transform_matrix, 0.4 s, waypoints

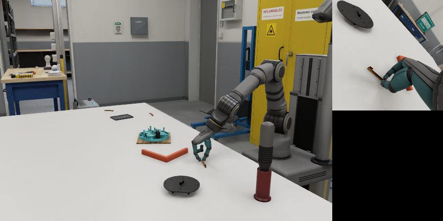R 525 117 15, -7 2 -100, 93 -35 -7, 0, tips 13 32 103, 14 48 104, 6 37 54. Base. Camera 1065 1016 448, -39 -89 -23, -91 41 -1
matrix: 0.348 0.935 -0.068 0.525 0.937 -0.348 0.017 0.117 -0.007 -0.070 -0.998 0.015; gripper: 0.000; thumb: 0.013 0.032 0.103; index: 0.014 0.048 0.104; middle: 0.006 0.037 0.054
base: 0.000 0.000 0.000

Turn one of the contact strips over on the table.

matrix: 0.291 0.955 -0.064 0.533 0.957 -0.290 0.018 0.106 -0.001 -0.067 -0.998 0.013; thumb: 0.013 0.034 0.103; index: 0.014 0.045 0.103; middle: 0.006 0.037 0.055
